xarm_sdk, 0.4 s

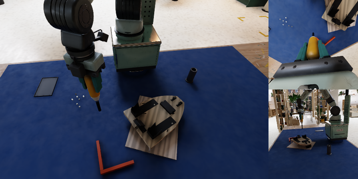R 407 -209 286, 0 0 -100, 48 88 0, 35. Camera 740 -129 633, -65 12 -75, 16 99 2
arm.set_servo_cartesian([406.7, -208.6, 286.1, 179.8, 0.2, 151.5])
arm.set_gripper_position(314)

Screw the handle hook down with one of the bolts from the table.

arm.set_servo_cartesian([345.0, -285.9, 283.5, 179.9, 0.3, 136.4])
arm.set_gripper_position(3)
